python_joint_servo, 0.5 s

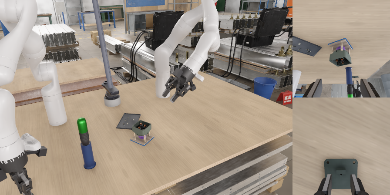R joints -7 45 16 90 -15 48 143, 559 -475 62, 0 0 -100, 91 40 0, 30. L joints -43 38 -53 118 -26 37 -73, 425 152 188, 1 -70 -71, 100 1 0, 60. Camera 1184 -330 605, -82 39 -43, 45 89 -3
right.servo_j([-0.116, 0.778, 0.280, 1.572, -0.268, 0.829, 2.487])
right.gripper.move(0.030)
left.servo_j([-0.749, 0.663, -0.931, 2.053, -0.446, 0.652, -1.270])
left.gripper.move(0.060)

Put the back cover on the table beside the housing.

right.servo_j([-0.128, 0.818, 0.258, 1.592, -0.274, 0.768, 2.500])
